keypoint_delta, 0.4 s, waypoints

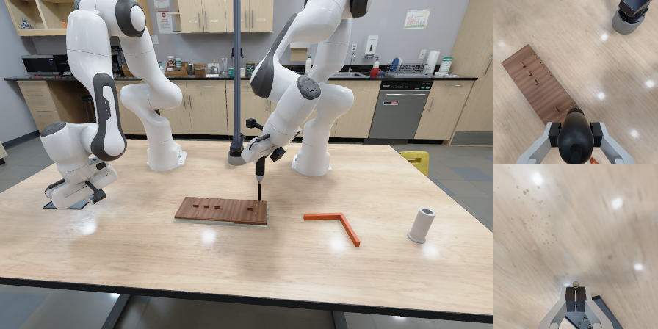R -552 488 677, 4 99 12, -57 12 -82, 2. L 42 329 688, -38 84 38, 71 0 71, 33. Camera 532, -1 46 89, 100 1 0

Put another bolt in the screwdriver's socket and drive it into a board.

R609494470515493520527496524 L501501500478499477523499522
